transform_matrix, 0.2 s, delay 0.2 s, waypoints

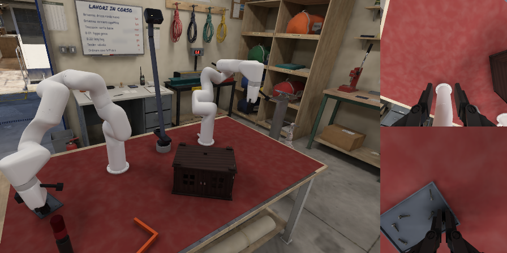R 233 -694 31, -2 18 -98, 99 -13 -4, 6. L 299 470 330, 0 0 -100, 50 -87 0, 40. Camera 1110 -556 762, -74 52 -42, 55 83 5
right matrix: 0.136 0.991 -0.020 0.233 0.976 -0.130 0.177 -0.694 0.172 -0.044 -0.984 0.031; gripper: 0.006
left matrix: 0.865 0.502 0.005 0.299 0.502 -0.865 0.002 0.470 0.005 0.001 -1.000 0.330; gripper: 0.040

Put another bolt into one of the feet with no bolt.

right matrix: 0.140 0.990 -0.020 0.233 0.975 -0.134 0.179 -0.694 0.175 -0.044 -0.984 0.039; gripper: 0.000
left matrix: 0.865 0.502 0.005 0.299 0.502 -0.865 0.002 0.469 0.005 0.001 -1.000 0.330
